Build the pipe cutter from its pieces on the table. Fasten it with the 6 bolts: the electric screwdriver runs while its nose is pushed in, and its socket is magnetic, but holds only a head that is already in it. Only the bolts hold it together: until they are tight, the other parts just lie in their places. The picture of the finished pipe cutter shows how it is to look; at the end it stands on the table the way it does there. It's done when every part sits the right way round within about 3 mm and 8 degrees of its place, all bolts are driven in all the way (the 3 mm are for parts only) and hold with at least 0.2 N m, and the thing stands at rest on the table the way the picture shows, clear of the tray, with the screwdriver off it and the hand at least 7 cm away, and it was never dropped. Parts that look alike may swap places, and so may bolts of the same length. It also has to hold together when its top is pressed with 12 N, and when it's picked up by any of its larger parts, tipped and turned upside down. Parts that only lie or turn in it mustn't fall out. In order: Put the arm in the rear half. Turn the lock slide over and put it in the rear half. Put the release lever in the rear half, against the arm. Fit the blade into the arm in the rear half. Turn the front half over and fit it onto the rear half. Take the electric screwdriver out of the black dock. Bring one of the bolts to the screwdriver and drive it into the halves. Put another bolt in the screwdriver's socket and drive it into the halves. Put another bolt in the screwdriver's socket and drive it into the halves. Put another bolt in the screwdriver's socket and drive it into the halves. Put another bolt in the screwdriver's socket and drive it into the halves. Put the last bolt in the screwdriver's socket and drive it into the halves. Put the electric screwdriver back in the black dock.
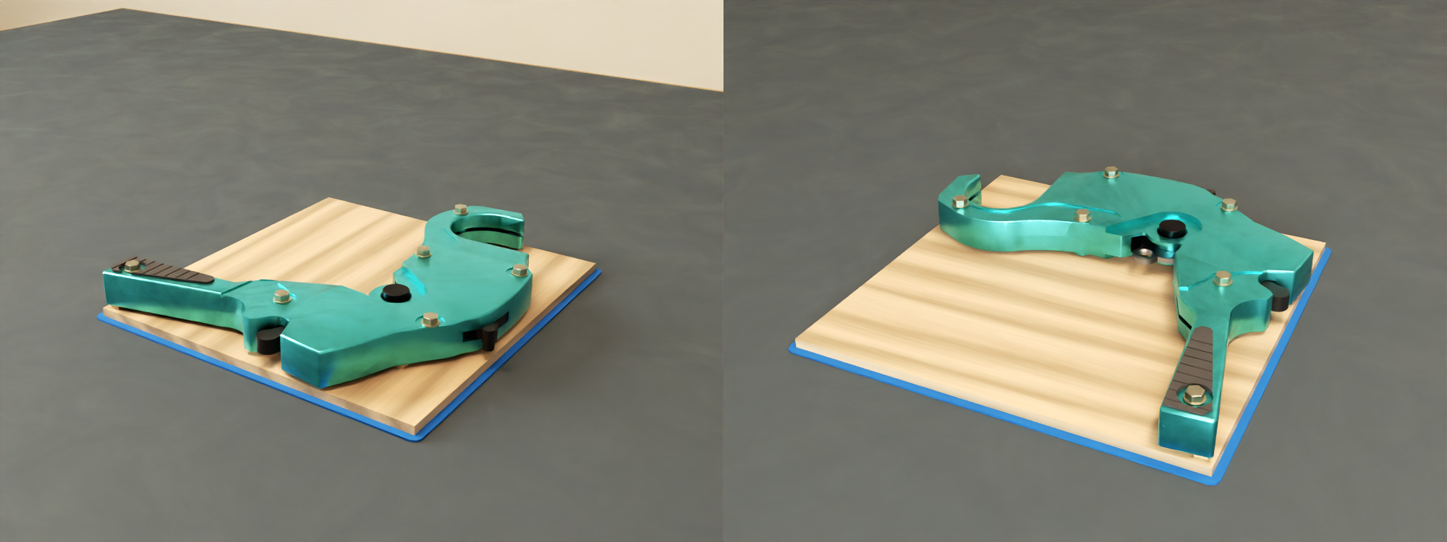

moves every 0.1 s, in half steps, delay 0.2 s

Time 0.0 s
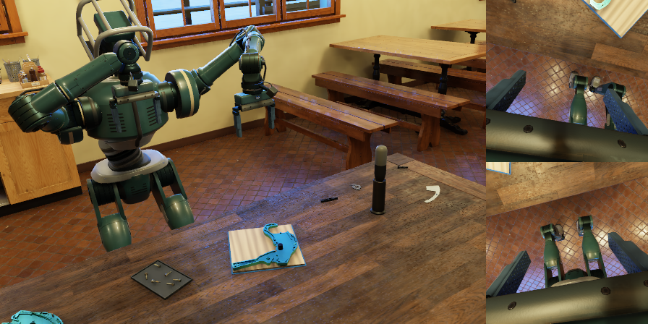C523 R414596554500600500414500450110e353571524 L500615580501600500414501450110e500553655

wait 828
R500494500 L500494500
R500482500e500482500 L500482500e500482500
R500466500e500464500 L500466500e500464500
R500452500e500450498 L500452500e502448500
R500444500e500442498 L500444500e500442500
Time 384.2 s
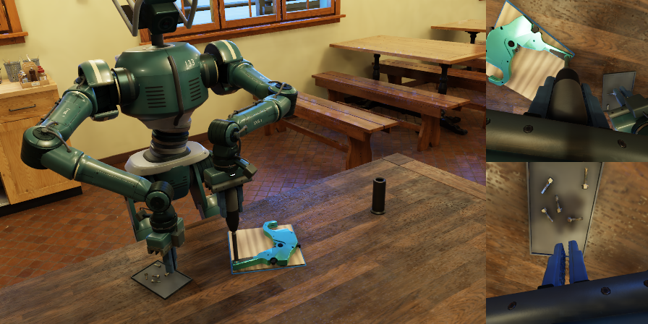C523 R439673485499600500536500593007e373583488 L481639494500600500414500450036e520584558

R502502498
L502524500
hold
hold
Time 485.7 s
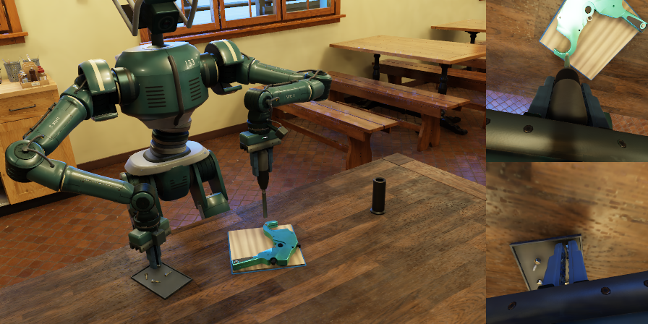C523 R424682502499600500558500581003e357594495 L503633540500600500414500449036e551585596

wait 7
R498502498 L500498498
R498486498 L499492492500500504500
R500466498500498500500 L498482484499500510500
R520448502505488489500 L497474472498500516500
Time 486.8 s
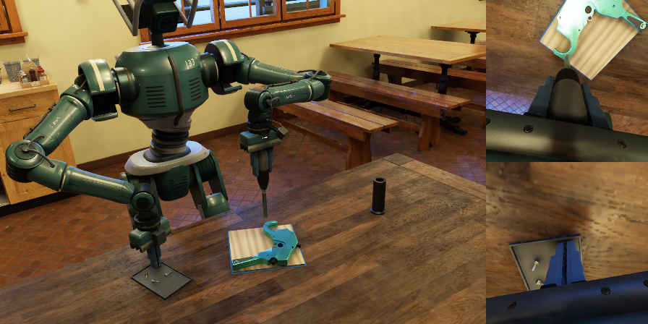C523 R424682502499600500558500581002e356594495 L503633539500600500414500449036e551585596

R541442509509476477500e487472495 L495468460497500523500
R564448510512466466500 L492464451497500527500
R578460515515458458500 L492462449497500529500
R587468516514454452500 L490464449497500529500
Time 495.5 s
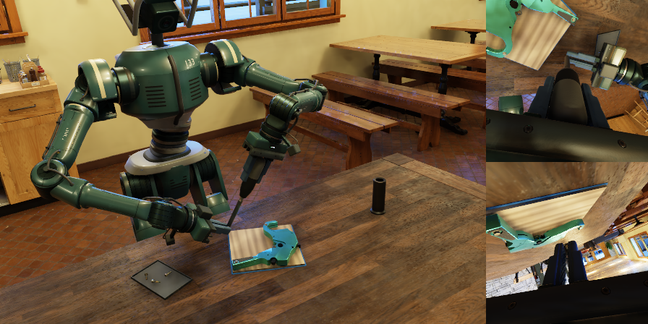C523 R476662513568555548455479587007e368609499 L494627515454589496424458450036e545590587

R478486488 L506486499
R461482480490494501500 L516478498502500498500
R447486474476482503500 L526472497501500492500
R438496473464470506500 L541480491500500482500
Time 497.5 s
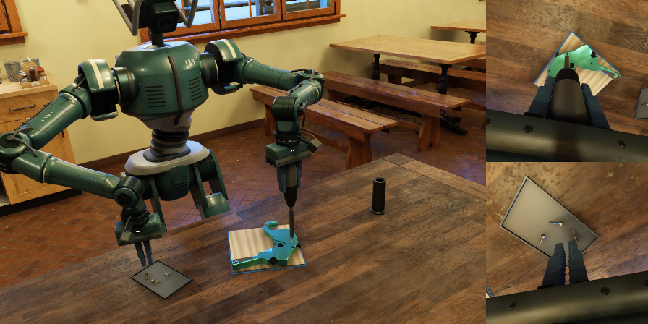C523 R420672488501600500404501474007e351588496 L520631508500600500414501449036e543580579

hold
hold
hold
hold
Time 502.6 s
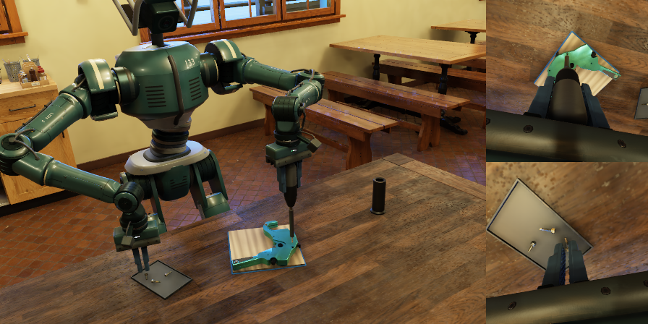C523 R419674487500600499404500473007e351589496 L520631508500600500414501449036e543580579

L502520498
L500514500
R500500500
hold
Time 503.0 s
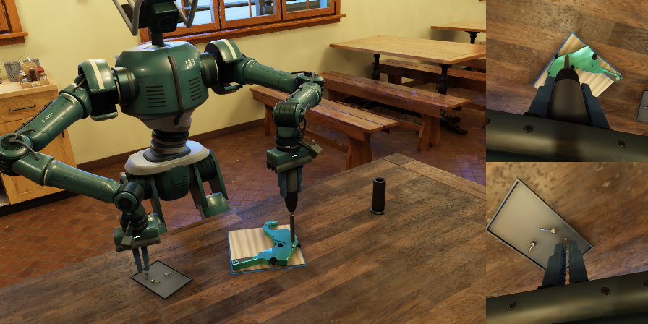C523 R419674487500600499404500473007e351589496 L521635507500600500414501449036e542582579

hold
L500498500
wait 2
L500504500
L500510498
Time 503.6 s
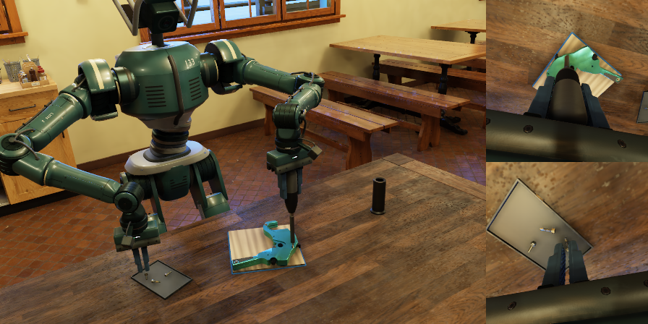C523 R419674487500600499404500473007e351589496 L521635507500600500414501449036e542583579

L500512498
L500510498
L500510500
L500510500
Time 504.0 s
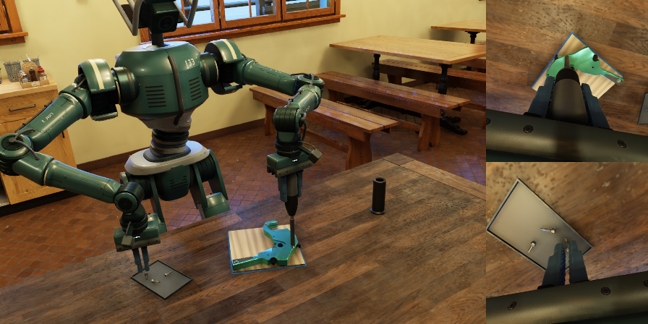C523 R419674487500600499404500473007e351589496 L521638507500600501414501449036e542584579

L500512500
hold
hold
L500508500
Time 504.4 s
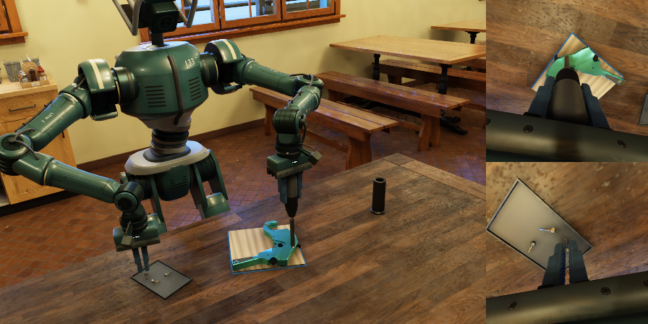C523 R419674487500600499404500473007e351589496 L521638507500600501414501449036e542584578

L500510500
hold
hold
hold
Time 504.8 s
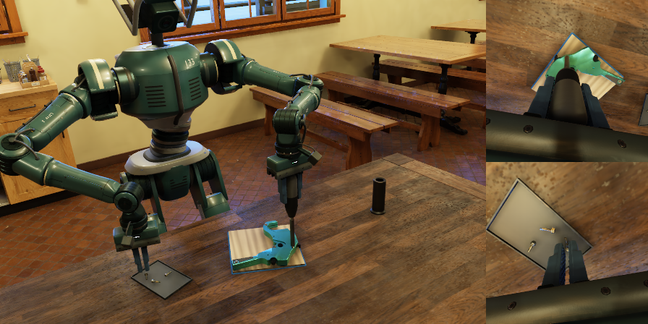C523 R419674487500600499404500473007e351589496 L521639507501600501414501449036e542584578

L500510498
hold
L500508500
hold
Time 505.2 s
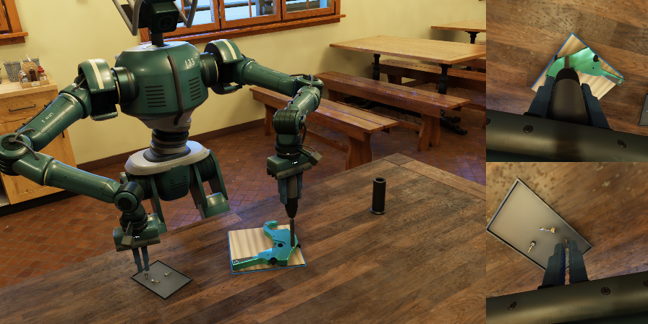C523 R419674487500600499404500473007e351589496 L521639507501600501414501449036e542584578

L500508500
L500510498
hold
L498510498
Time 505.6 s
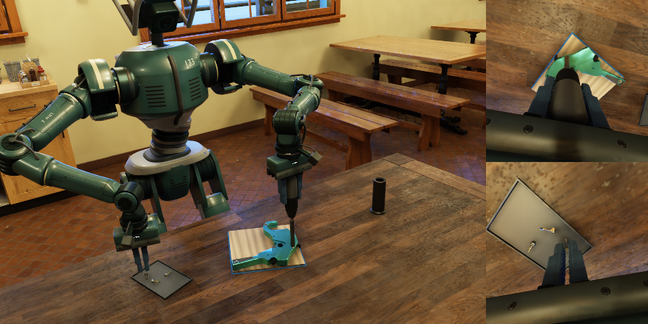C523 R419674487500600499404500473007e351589496 L521639507501600501414501449036e542584578

hold
hold
L500510498
hold
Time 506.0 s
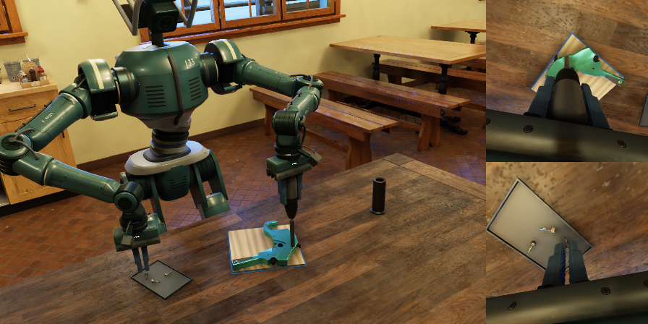C523 R419674487500600499404500473007e351589496 L520639507501600501414501449036e541584578

L500510498
hold
L500510498
hold
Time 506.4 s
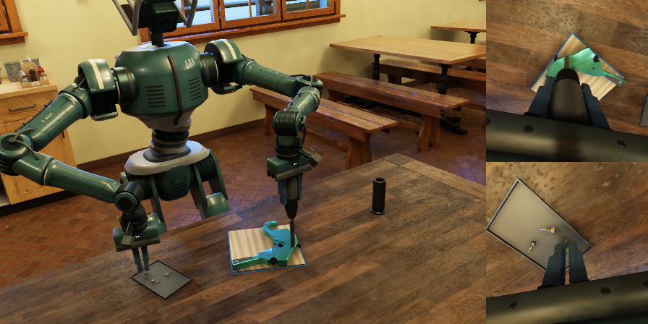C523 R419674487500600499404500473007e351589496 L521639507501600501414501449036e541585578

L500510500
hold
L500510500
hold
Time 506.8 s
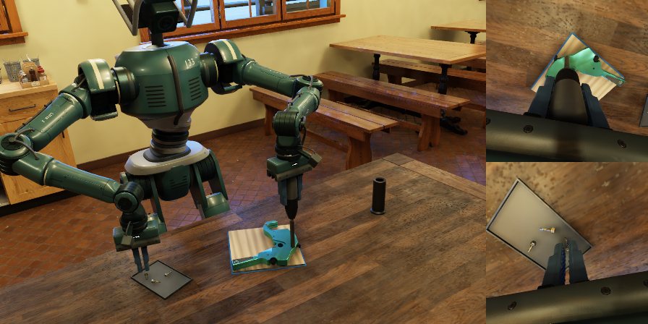C523 R419674487500600499404500473007e351589496 L521640507501600501414501449036e541585578

hold
hold
L500510500
hold
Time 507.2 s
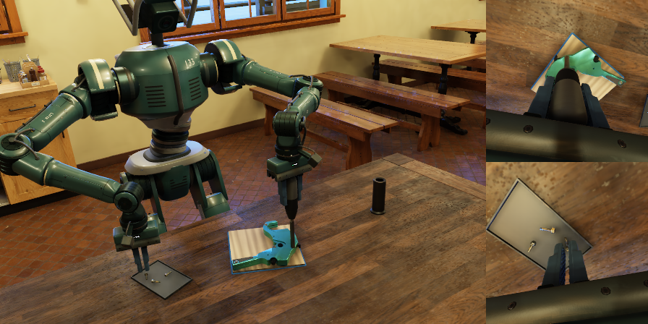C523 R419674487500600499404500473007e351589496 L521640507501600501414501449036e541585578

L500510502
hold
hold
L498510500
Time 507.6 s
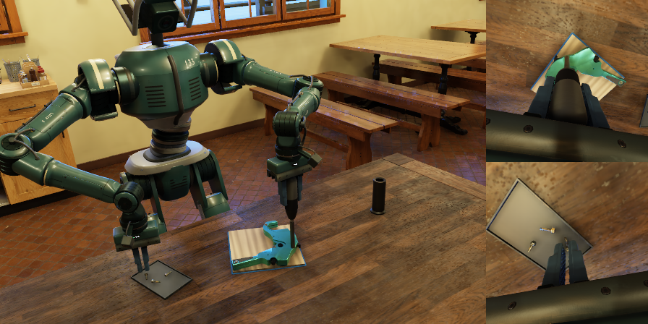C523 R419674487500600499404500473007e351589496 L521640507500600501414501448036e542585579

hold
hold
hold
hold
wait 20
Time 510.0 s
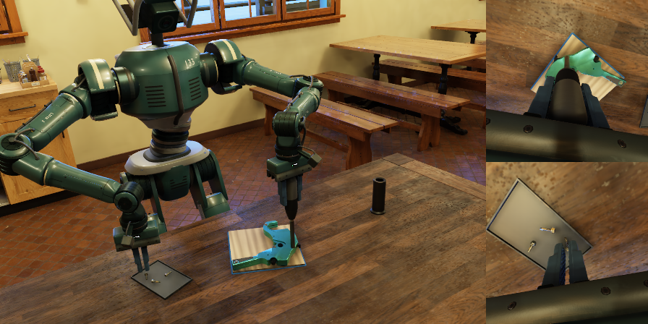C523 R419674487500600499404500473007e351589496 L520640507501600501414501449036e542585579

hold
hold
hold
hold
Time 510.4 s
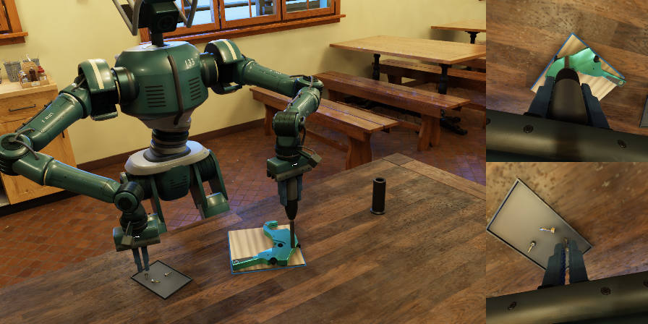C523 R419674487500600499404500473007e351589496 L520640507501600501414501449036e542585579

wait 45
R502504500 L500506500
R502514502500502500500 L500498500
R502526504500504500500 L500486500
R502534504502506500500 L502476498
R500532504 L502464498
R498524502500502500500 L500464500
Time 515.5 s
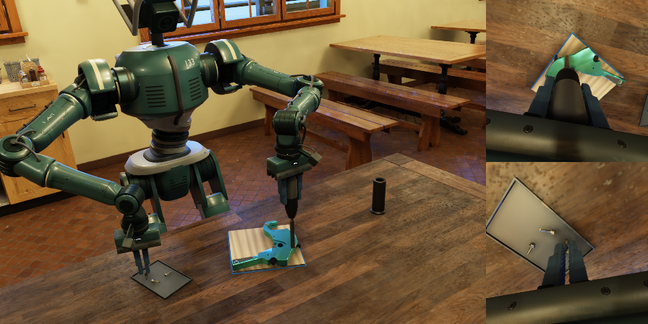C523 R420679488500600500403500476007e353591496 L521638507500600501414501449036e542584579

R498516502 L500476502
L500488500
R500502500 L500494500
hold
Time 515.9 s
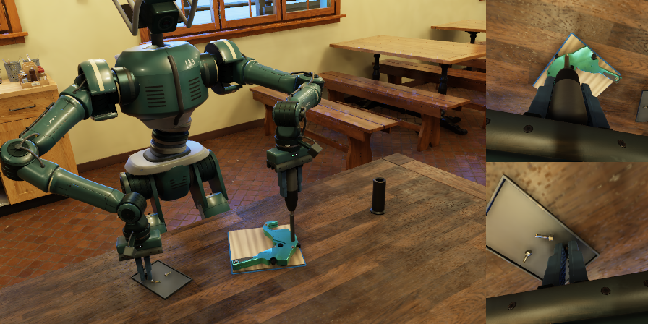C523 R420682488500600500403500476007e353593496 L521633507500600500414501449036e542582578

R500500500500500500493
hold
hold
hold
hold
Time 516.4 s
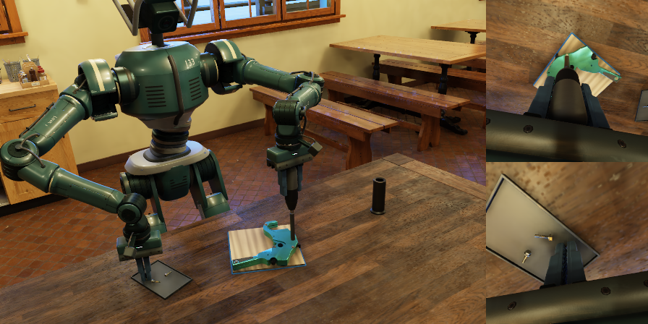C523 R420682488500600500403500476003e353593496 L521633507500600500414501449036e542582578

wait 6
R500498500 L498496500500500502500
R502484500 L488490503499500506500
R504466500500502500500 L477480509500500514500
R515448506503512496500 L464468516499500522500
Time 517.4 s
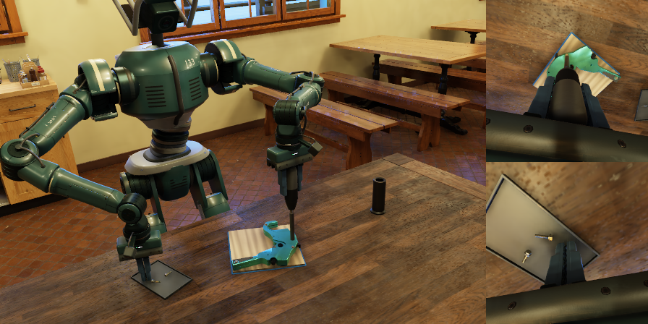C523 R420680488500600500403500477002e353592496 L519632507497600500414498449036e542582579

R528440515508526487500 L454458522498500531500e515498520
R543452521512540480500e488486499 L448454522496500535500
R553468526513548474500 L448454520496500537500
R558478527515552472500 L448462520498500534500
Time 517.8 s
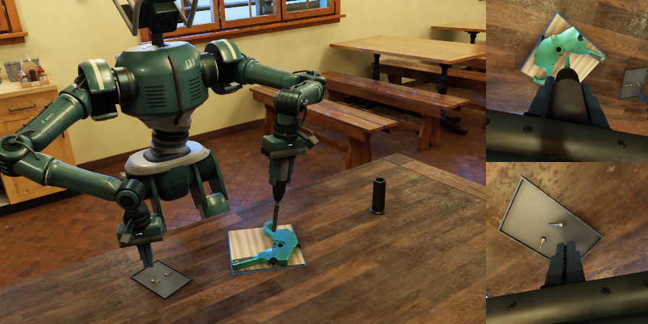C523 R427670492511599505401511499002e351589496 L509623512475597498417477450036e545582583

R558482529517554472500 L450466520498500532500
R562482527517554472500 L460474517499500524500
R564482527519554474500 L475482513498500516500
R562484529521552473500 L489492507499500510500
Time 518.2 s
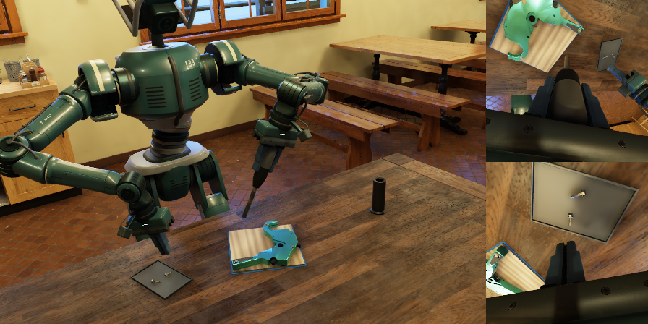C523 R438666497531595508410526534002e349591497 L501618515457590496423461450036e547585586

R560486531525550473500 L496496502
R560488529529548472500
R560490529533548474500
R558492527535546476500
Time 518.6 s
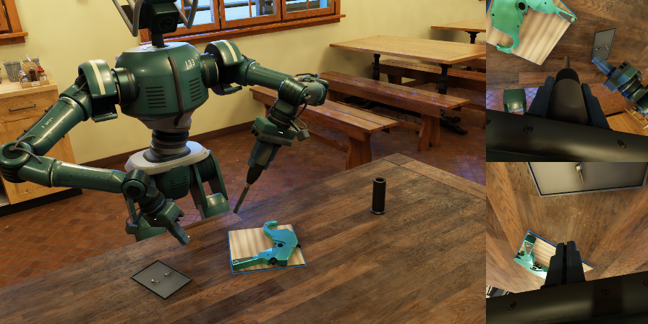C523 R451663503551586509435532569002e350597499 L499617516453588496424458450036e547586587

R557492525537542473500
R559494525539542473500
R559494525539542473500
R555496522535540476500e515548524
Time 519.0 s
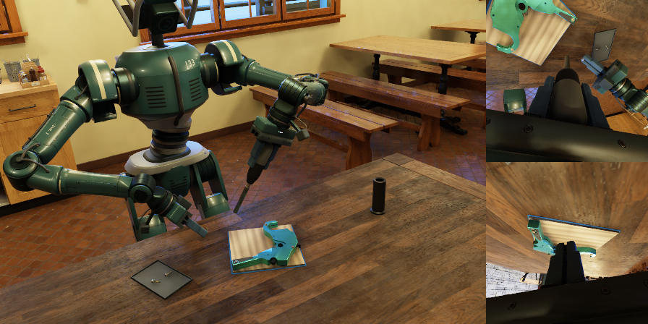C523 R465661510571570512470515594002e352605502 L499617516453588496424458450036e547586587

R549498518530534480500
R538506514519522488500
R527512507
R514510502502502498500
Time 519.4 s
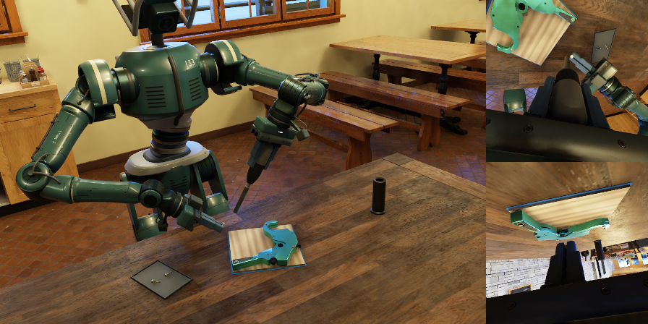C523 R474661513580559508490500599002e356615507 L499617516453588496424458450036e547586587

hold
hold
hold
R500500500
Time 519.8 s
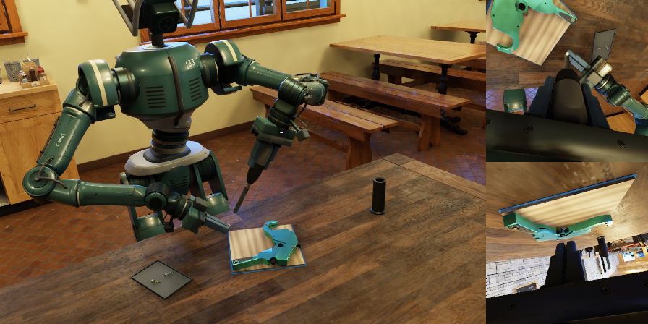C523 R475663513581558508491499600002e357616507 L499617516453588496424458450036e547586587

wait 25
L494508499
L486522498
L478534499
L476538501
L482534502
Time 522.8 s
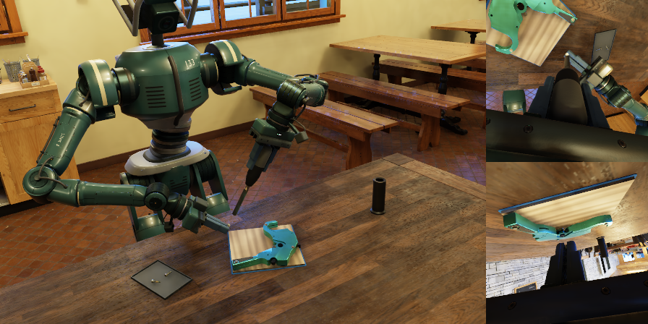C523 R475663513581559508491499600002e357616507 L497621515453588496424458450036e546588587

L488524499
R500498500 L494512499
hold
hold
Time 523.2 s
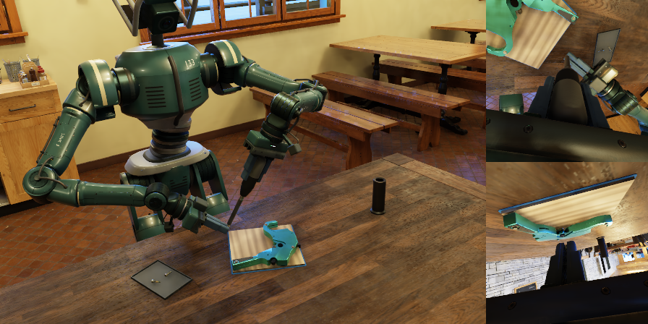C523 R475663513580559508491499600002e357616507 L494627515453588496424458450036e545591587

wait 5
L498504500
L496508500
L494512499e500500500
L492514499
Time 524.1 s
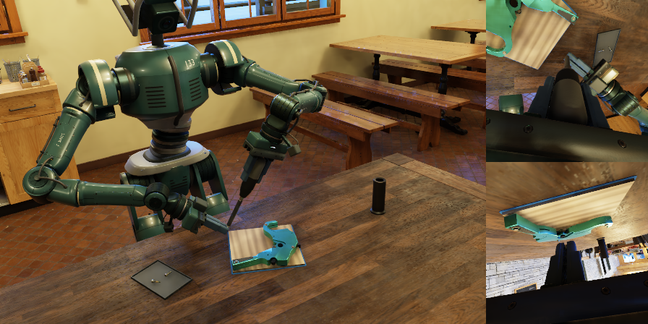C523 R475663513580559508491499600002e357616507 L494627515453588496424458450036e545591587

L492514501
hold
L496506500
L500500500
